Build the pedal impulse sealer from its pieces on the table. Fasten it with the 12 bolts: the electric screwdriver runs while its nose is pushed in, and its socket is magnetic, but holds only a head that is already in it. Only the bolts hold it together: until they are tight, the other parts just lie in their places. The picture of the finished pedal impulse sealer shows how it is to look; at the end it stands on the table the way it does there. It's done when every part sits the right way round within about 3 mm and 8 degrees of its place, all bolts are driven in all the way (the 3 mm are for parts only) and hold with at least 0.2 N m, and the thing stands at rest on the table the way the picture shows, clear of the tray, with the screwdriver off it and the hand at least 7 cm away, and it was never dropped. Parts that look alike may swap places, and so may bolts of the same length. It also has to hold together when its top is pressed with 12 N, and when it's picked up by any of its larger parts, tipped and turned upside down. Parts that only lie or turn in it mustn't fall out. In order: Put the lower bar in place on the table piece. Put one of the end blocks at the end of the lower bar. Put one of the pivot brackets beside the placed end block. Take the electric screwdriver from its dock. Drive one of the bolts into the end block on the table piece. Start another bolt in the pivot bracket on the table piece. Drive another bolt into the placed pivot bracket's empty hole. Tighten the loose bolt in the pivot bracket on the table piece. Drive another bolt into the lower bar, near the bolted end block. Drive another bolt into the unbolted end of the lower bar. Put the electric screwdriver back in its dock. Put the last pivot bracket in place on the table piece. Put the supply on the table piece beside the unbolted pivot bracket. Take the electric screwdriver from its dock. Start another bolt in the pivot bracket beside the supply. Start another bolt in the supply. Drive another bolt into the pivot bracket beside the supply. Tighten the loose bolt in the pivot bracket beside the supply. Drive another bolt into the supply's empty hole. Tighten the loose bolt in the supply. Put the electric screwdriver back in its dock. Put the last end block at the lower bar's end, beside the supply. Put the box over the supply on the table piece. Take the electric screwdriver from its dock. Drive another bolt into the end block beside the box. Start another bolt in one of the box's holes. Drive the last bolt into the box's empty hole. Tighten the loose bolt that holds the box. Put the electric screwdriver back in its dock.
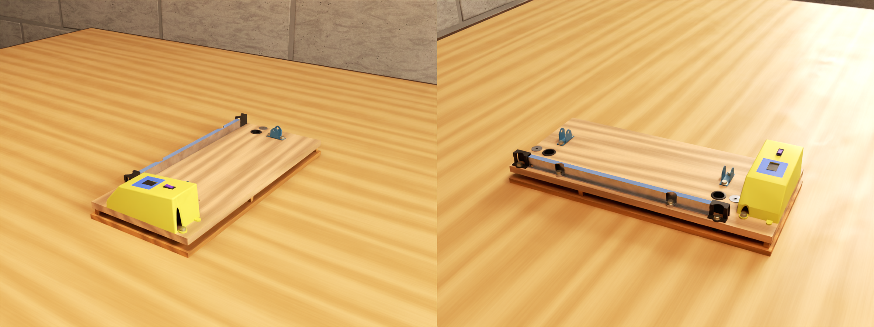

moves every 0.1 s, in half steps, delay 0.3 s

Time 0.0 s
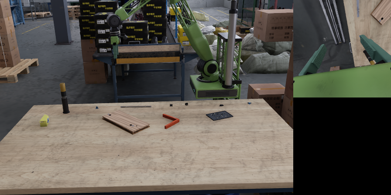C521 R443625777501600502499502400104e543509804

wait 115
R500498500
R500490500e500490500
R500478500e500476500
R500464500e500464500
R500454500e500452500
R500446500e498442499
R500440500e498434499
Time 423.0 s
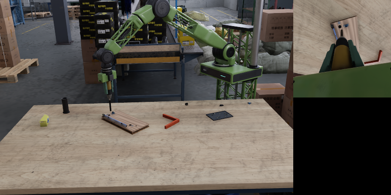C521 R437669697502600497572500569034e518540745

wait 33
R499502504
R499508509
R501514513
R502518516
R503516517
R504514512
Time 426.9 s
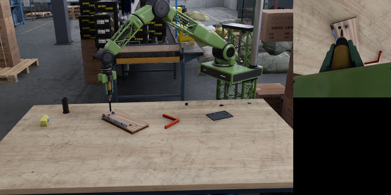C521 R437671698502600497572501569034e518540746

R504508508
R504504505
R503500502
hold
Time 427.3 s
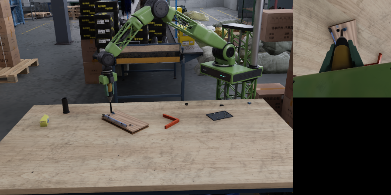C521 R438674701502600497572501569034e517541747

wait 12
R501500503
R501502503
hold
R500500500501500498500
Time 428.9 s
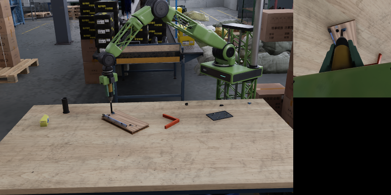C521 R438675701502600497572500569034e517541747

R501502498
hold
R500498500
hold
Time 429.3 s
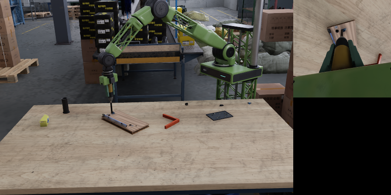C521 R438675702502600497572500569034e516541747

hold
R502498501
hold
hold
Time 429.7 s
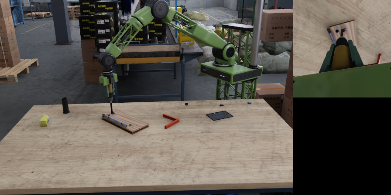C521 R438675701503600498572500569034e516542747

R500498500
hold
hold
R502500501
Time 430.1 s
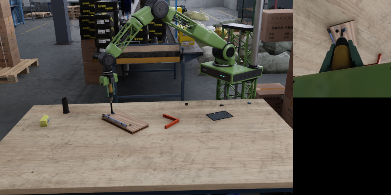C521 R438675701502600498572500569034e516541747

R502502501
R502504501
R502506501
R502508501
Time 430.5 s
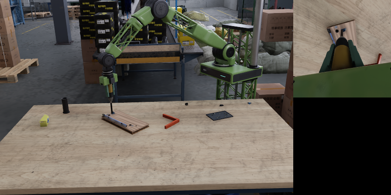C521 R438675701502600497572500569034e516541747

R502508501
R502508501
R502510501
hold
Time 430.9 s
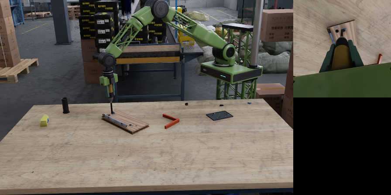C521 R438676702502600497572501569034e516541747

R500508500
hold
R500508500
hold
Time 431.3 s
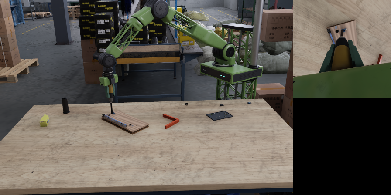C521 R438676702502600497572501569034e516542747

R502508501
R502510501
hold
hold
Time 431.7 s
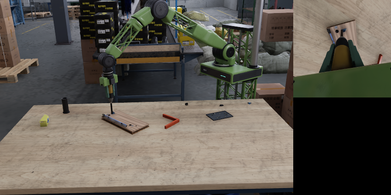C521 R438677701502600497572500569034e516542747

R500508500
hold
hold
hold
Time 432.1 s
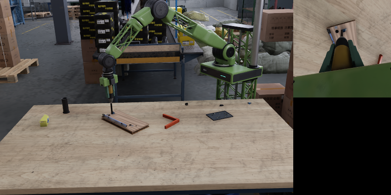C521 R438677701502600497572500569034e516542747

hold
hold
hold
hold
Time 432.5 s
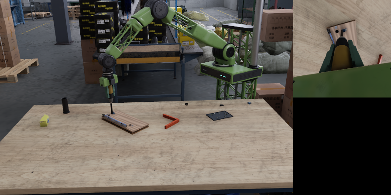C521 R438677701502600497572500569034e516542747

hold
hold
hold
hold
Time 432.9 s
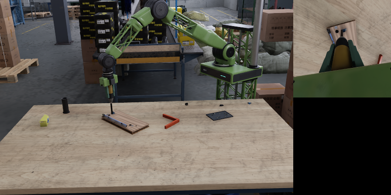C521 R438677701502600497572500569034e516542747

hold
R502504501
R502502501
R500500500
R500500500
R500500500
R500498500
R500500500
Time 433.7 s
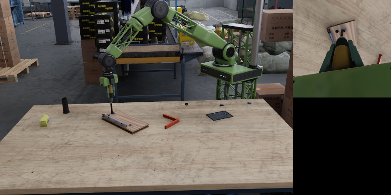C521 R438677701502600497572500569034e516542747

hold
hold
hold
hold
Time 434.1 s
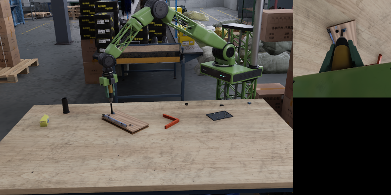C521 R438676701502600497572500569034e516542747

hold
hold
hold
hold
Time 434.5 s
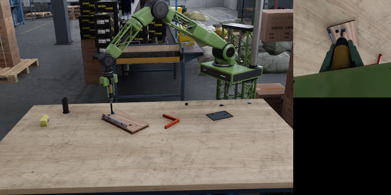C521 R438676701502600497572500569034e516542747

hold
hold
hold
hold
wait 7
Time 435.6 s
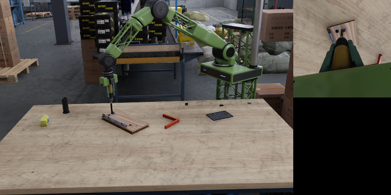C521 R438676701502600497572500569034e516542747

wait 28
R499498497503500499500
R497498493506500499500
R497498491508500498500
R496498488509500497500
R496498485512500496500
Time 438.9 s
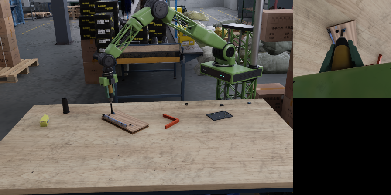C521 R438676701503600500572498569034e516543746

R495500482512500496500
R495500482512500496500
R497498483512500496500
R497500486512500496500
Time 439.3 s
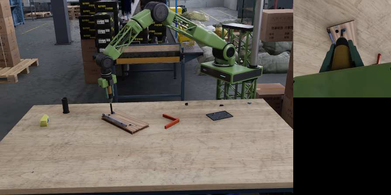C521 R437677698506599510572489568034e515549740

R497500486512500496500
R497500486511502495500
R497500486509502497500
R498500489509500497500
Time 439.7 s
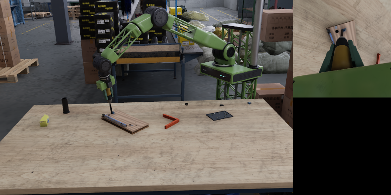C521 R436677695508598521572480567034e514556735

R498500489509500497500
R496500488511500495500
R496500488509500497500
R498498489507500497500
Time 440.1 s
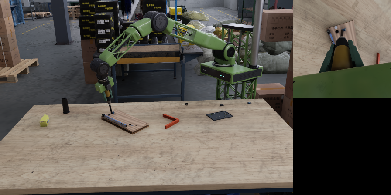C521 R436677693510596527571474565034e513563731

R498498492507500497500
R497496493
R498492496
R497486498
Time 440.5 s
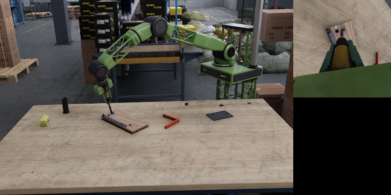C521 R435678691512593534571468563034e513569727

R501482498497500501500
R510476500499502502500
R526470501503508499500
R550476498506518499500
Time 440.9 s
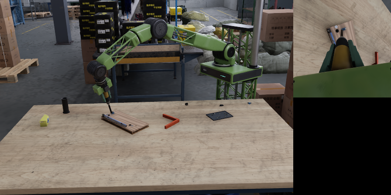C521 R434676690513593535571467563034e513568727

R563488500510528500500
R563492500513532499500
R556500499512534496500
R552504499512534496500
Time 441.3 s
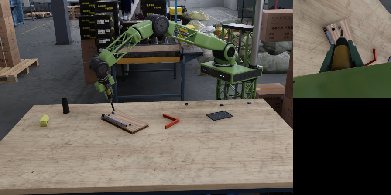C521 R442671690516592535577466555034e517561727

R552502499514534497500
R551504496513534499500
R550504498511534498500
R549502499512534496500
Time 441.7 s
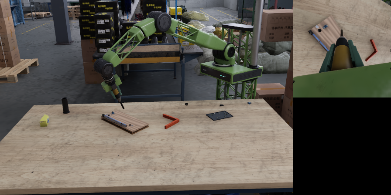C521 R455671690526588539587461530034e519559725

R550500498514534497500
R550500498513534499500
R548500497511534498500
R548500497511534498500
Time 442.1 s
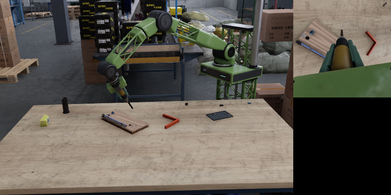C521 R467673689538584539591459499034e521558724

R548500497511534498500
R549500495512534496500
R548502497514534497500
R547502498513534499500
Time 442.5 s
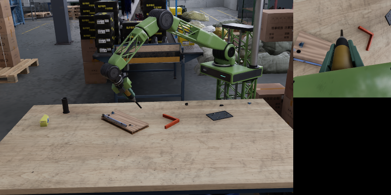C521 R476673689547581535588459476034e522555724

R549498499511534498500
R548498497511534498500
R547500495511534498500
R546500497511534498500
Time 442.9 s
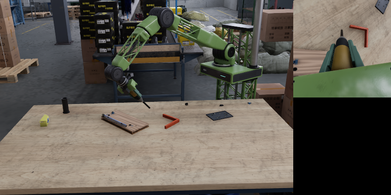C521 R487674688556577530578462450034e524551725

R546502497513534499500
R547502495514532497500
R547500495511532498500
R547502498511534498500
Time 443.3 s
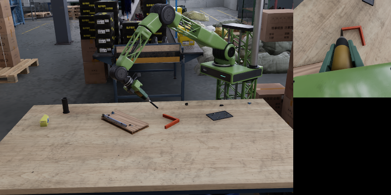C521 R499674688564574520559468426034e525547727

R547500498511534498500
R547500498511534498500
R547500498513534499500
R547502498513534499500
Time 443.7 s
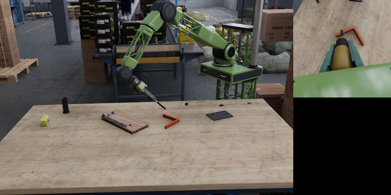C521 R510675687569572509538475411034e528542728

R547502498511532498500
R544498499511532498500
R546498497513534499500
R546500497513534499500
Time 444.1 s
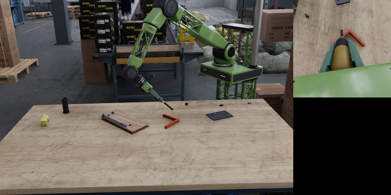C521 R519676687570571500517483403034e531536730

R546500497511532498500
R546502497511532498500
R547502498511530498500
R553500500508524498500
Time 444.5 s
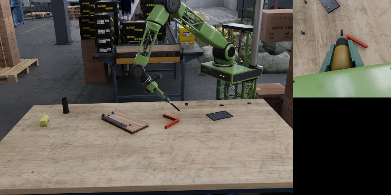C521 R531676686569572487488493401034e535531731

R550500501506518499500
R542500499506514499500
R527500499504510498500
hold
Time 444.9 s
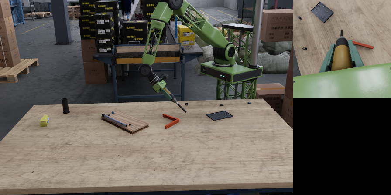C521 R542677686566572479469500405034e540526731

hold
hold
R500498500
hold
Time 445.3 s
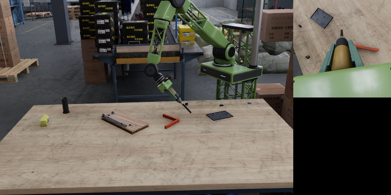C521 R546677686565572477465502406034e541525731

B499501500
B494504498
B484509494
B473515490
B463522486
B455526483
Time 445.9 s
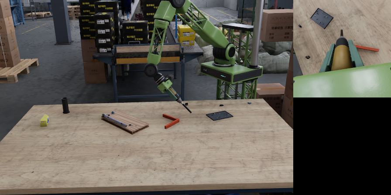C521 R547677686566572477465502406034e544525731

B448527481
B445528480
B446528480
B449525482
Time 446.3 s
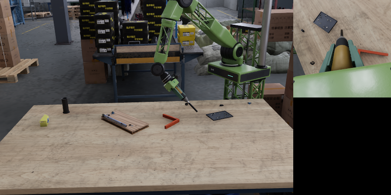C521 R561677691564572474461502408034e561525737

B453521483
B461518486
B471513490
B482507494
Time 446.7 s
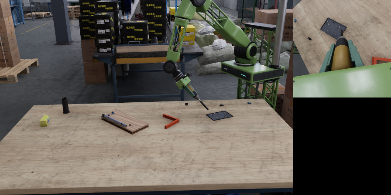C521 R580677698563572470455502411034e582525744

hold
hold
hold
hold
